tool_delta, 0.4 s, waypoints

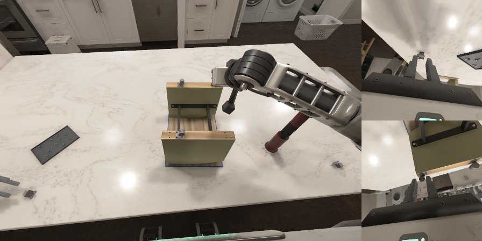R 140 332 413, -3 71 70, -100 -4 0, 22. L -528 503 116, 66 74 -12, 19 -1 98, 22. Base. Head -4 53. Camera 1305, 0 80 60, 100 0 0

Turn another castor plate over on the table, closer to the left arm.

R524450447490500546500 L500500500 B500500500 E500500
